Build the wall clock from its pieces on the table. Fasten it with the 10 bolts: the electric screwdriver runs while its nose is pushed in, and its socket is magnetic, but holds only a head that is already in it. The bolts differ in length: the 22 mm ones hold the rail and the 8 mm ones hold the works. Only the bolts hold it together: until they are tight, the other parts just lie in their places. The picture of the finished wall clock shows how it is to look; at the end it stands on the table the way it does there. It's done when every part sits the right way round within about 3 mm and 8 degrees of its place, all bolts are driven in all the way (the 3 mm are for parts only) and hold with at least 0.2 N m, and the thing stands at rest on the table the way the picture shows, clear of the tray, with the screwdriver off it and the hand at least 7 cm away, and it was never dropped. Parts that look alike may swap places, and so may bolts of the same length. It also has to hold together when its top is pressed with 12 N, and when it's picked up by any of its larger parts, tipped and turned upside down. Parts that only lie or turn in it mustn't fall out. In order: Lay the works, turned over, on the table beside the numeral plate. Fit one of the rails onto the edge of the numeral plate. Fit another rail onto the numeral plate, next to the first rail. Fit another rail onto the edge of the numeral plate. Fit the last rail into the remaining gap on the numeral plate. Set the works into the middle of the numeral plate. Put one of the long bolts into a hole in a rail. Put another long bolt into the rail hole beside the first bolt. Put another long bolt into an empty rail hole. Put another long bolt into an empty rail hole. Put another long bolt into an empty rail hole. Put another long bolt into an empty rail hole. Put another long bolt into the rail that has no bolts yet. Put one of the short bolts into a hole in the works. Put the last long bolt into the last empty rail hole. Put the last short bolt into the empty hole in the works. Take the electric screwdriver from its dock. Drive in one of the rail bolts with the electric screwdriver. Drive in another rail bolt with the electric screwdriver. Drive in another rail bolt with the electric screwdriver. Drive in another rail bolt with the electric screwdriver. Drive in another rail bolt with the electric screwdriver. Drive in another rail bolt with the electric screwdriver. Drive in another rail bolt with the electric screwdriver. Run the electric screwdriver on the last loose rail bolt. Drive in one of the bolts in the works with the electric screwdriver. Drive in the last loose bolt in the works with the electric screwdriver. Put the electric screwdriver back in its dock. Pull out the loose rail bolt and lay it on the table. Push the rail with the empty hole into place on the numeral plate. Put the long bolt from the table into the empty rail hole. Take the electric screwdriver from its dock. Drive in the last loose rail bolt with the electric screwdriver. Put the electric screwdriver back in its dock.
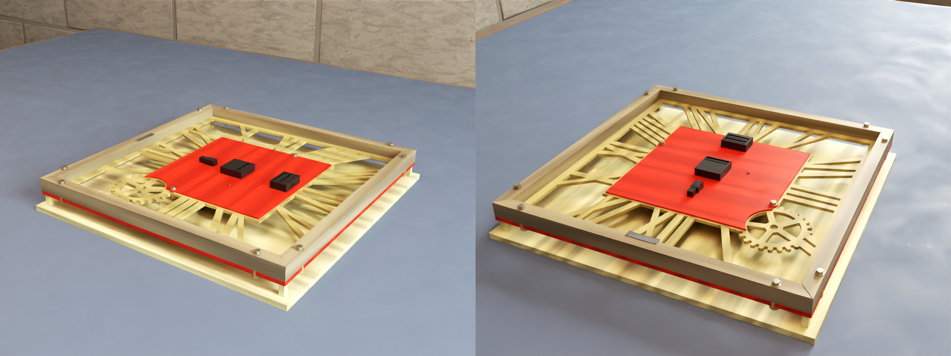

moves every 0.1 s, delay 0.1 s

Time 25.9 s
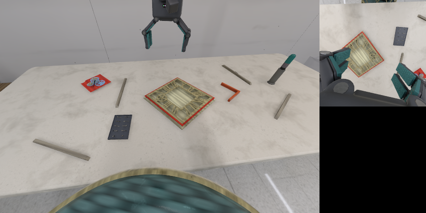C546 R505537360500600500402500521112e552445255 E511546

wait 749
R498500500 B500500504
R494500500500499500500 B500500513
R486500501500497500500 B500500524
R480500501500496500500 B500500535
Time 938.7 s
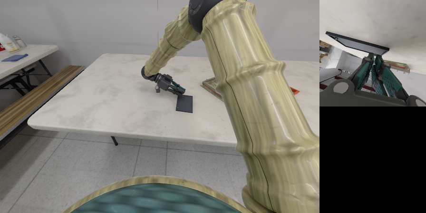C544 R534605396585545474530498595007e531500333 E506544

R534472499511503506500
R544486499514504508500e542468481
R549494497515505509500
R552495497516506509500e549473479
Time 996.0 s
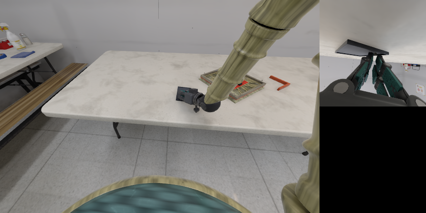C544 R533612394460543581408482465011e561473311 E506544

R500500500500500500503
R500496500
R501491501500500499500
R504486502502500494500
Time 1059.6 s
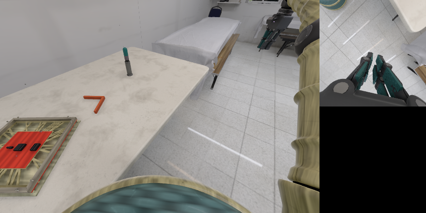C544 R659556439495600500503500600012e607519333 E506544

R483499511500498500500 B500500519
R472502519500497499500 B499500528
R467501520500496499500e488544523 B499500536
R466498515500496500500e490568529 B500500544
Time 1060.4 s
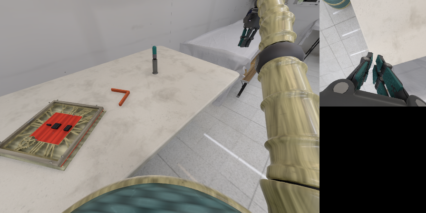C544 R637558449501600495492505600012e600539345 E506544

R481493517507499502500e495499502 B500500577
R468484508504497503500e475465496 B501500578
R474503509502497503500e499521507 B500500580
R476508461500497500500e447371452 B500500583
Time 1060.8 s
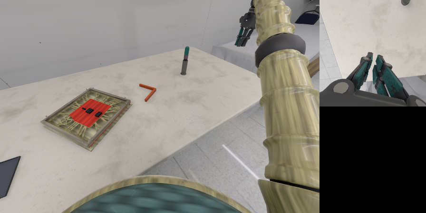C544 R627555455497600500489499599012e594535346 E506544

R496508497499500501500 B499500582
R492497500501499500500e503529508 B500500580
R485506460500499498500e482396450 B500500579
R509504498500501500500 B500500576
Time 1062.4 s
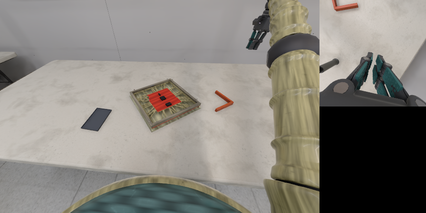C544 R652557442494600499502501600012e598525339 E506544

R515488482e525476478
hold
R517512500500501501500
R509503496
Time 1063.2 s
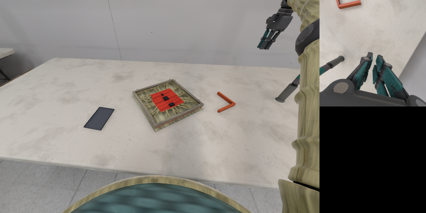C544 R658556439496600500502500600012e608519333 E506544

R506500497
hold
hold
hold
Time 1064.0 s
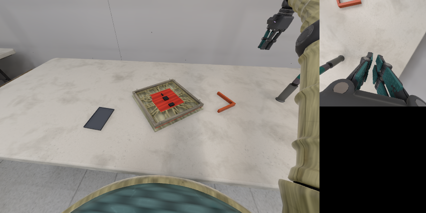C544 R659556438495600501503500600012e608519333 E506544

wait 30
R499498500500500500538
R499493500
R499488500
R499485500
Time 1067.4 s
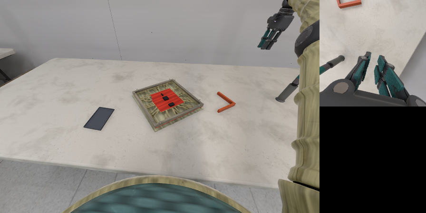C544 R659554439495600501503500600050e608521334 E506544

R499487500
R500493500
Re501505502
Re500496499
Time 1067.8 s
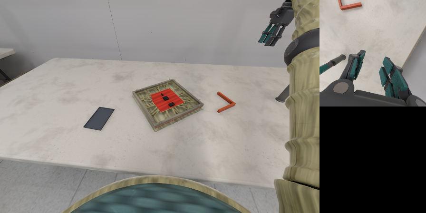C544 R659550439495600501503499600050e609528336 E506544

Re500498499
Re500501500
Re500500500
R499499499e500500499
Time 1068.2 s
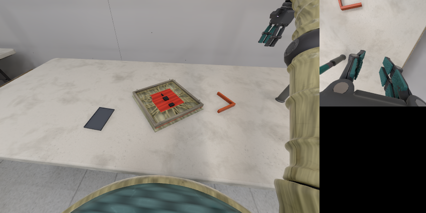C544 R659550439495600500503500600050e609528336 E506544

hold
hold
R501499499
R503498497
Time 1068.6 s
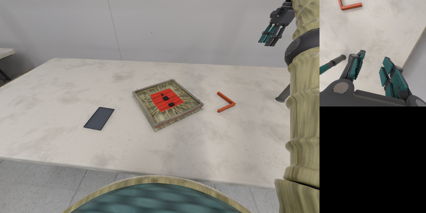C544 R659550438495600501503500600050e609527336 E506544

R507496495
R512495491500501499500
R517495488
R519491484500501498500
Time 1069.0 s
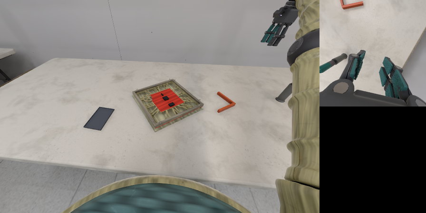C544 R663549435496600500503500600050e611523333 E506544

R522492482500502498500
R524493478
R526494474500501498500
R525495472
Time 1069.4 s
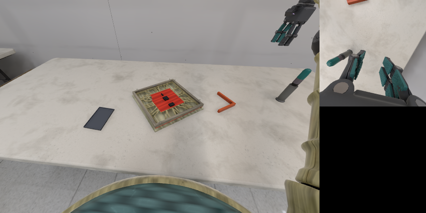C544 R674546427498600500505500600050e615511324 E506544

R523495470
R523497468500500499500
R520500467500499499500e511472469
R517501467499498499500
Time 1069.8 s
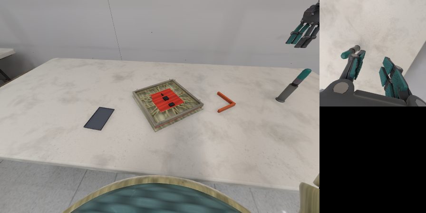C544 R684545414499600500505500600050e619498311 E506544

R514502468499498499500e511476469
R511504470500498499500
R509505471500498500500
R506505474500498500500e508486474
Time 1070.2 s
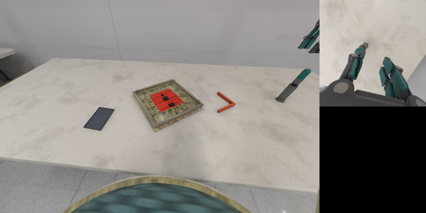C544 R689548400500600500502500600050e624489298 E506544

R504505478500498500500
R502504481500498500500
R501503485500498500500
R499502490e504496489
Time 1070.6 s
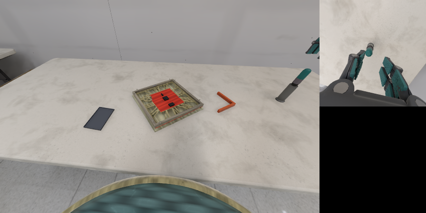C544 R691550391500600501499499600050e626484289 E506544

R499501494
hold
hold
hold
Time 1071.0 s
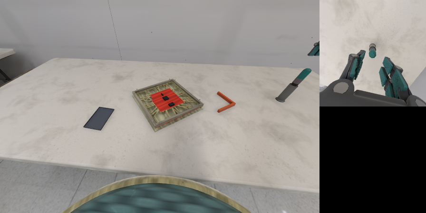C544 R691550389500600500498500600050e626483287 E506544

hold
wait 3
R500501500
R500510499
R499519498
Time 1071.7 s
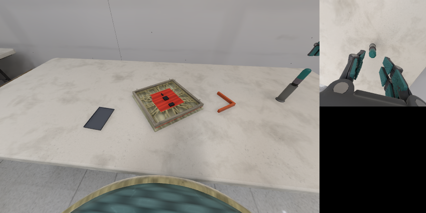C544 R691552389500600500498500600050e627483287 E506544

R499523499
R499520500
R499511500
R499503500
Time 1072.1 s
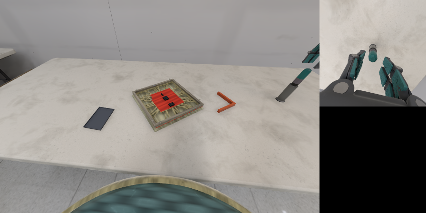C544 R691560388500600500498500600050e628484288 E506544

hold
hold
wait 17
R499501500500499500494
R499508500
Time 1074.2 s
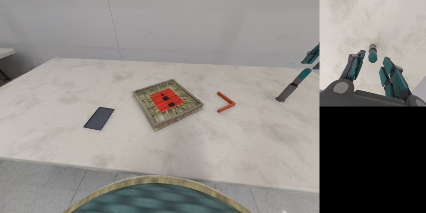C544 R691560388500600500498500600047e628484288 E506544

R500515500
R500521501
R499524501e505505502
R498526500
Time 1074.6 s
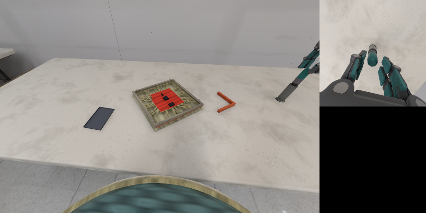C544 R691569389500600500498500600044e629486289 E506544

R499524499
R499522499
R499519500
R499515499
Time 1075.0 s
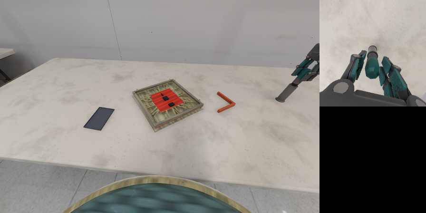C544 R691579389500600500498500600044e630488290 E506544

R500511499
hold
hold
R499499500500500500460
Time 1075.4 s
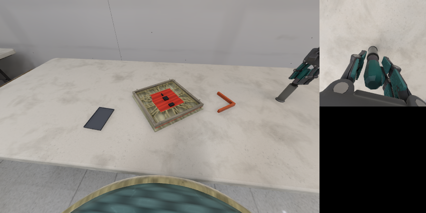C544 R691582388500600500498500600044e631489290 E506544

R499499500500500500460
R499499500500500500460
hold
hold
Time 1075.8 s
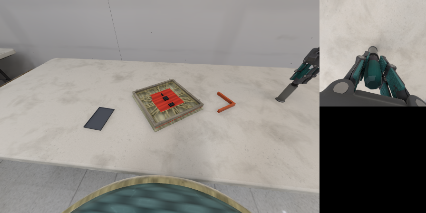C544 R691582388499600500498500600028e631489290 E506544

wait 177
R500493499
R500482499e499496495
R499468499
R497456499
R497451500
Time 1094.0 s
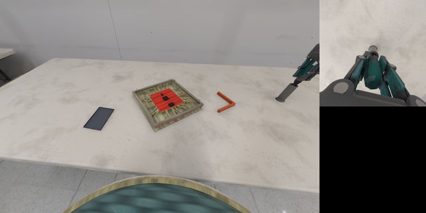C544 R691573388499600500498500600028e629486288 E506544

R497451501e493491496
R498456500
R500461499
R500471499
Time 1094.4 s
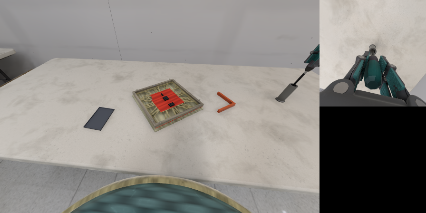C544 R691554388499600500498500600028e626483287 E506544

R499482500
R493492499
R483496498500499499500
R468499496500497499500
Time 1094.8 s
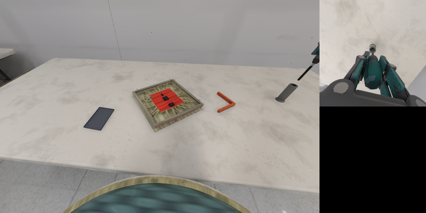C544 R689548388500600500498500600028e624480286 E506544

R453502494500495500500e485478482
R447505492500495500500
R447506491500495501500
R448506491500495501500
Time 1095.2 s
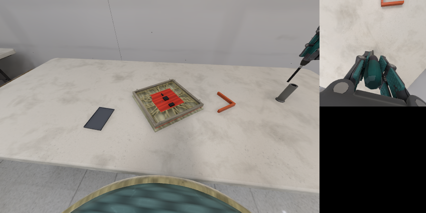C544 R670550386501600501491500600028e616470278 E506544

R448505491500495501500e482483484
R447505491499495501500
R446505493499495500500e481485489
R445505493500495500500
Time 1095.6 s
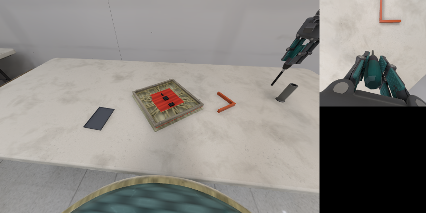C544 R647553382500600500483500599028e607463272 E506544

R444505491500495501500
R444505489500495501500
R444506491500495501500e480489491
R446506493500495501500
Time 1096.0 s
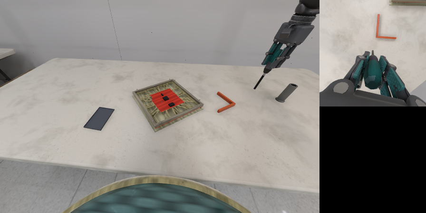C544 R623556379500600500476500597028e597457268 E506544

R448507494500495501500
R448506494500495501500e481493497
R446506494499495500500
R446506493499495500500e480494499
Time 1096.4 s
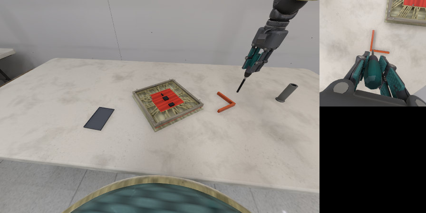C544 R600559377500600500469500595028e587453267 E506544

R446507494500495501500
R447506493500495501500
R447506491500495501500
R447506490500495501500e480495498
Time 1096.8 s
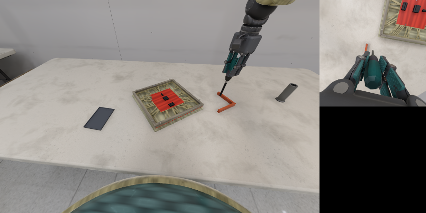C544 R577563374500600500461500592028e577451267 E506544

R449505490500496501500
R460507492500497501500
R475511495500498500500e493500504
R490510498
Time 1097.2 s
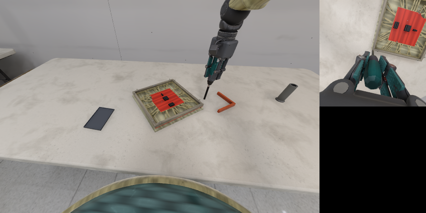C544 R558566370500600500456500590028e570449267 E506544

R498504500500499501500
hold
hold
hold
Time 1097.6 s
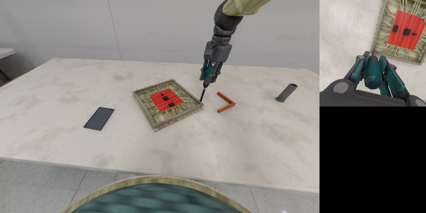C544 R556568370499600500455500589028e571450268 E506544

hold
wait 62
R497502496
R495505493
R496506493
